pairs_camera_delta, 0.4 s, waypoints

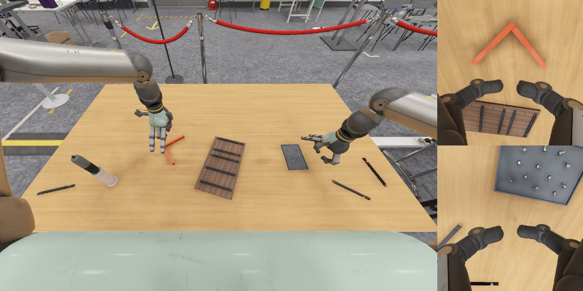R 459 46 668, -2 53 85, -31 -81 50, 16, tips 0 -17 129, 23 102 129, 0 16 131, -23 102 130. L -235 -55 675, 0 57 82, 17 -81 57, 16, tips 0 17 129, 23 -102 129, 0 -16 130, -23 -102 129. Base. Head 0 55. Camera 655, 0 -57 -82

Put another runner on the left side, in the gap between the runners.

R: position x=+91 y=+13 z=-5 rotation rx=-0.2 ry=+18.1 rz=+25.4 grip=+1 thumb thumb_x=+0 thumb_y=-1 thumb_z=+0 index index_x=+0 index_y=+0 index_z=+0 middle middle_x=+0 middle_y=+0 middle_z=+0 ring ring_x=+0 ring_y=+0 ring_z=+0 | L: position x=+0 y=+0 z=+0 grip=-1 thumb thumb_x=+0 thumb_y=+0 thumb_z=+0 index index_x=+0 index_y=+0 index_z=+0 middle middle_x=+0 middle_y=+0 middle_z=+0 ring ring_x=+0 ring_y=+1 ring_z=+0 | base forward=+0 left=+0 turn_left=+0.0
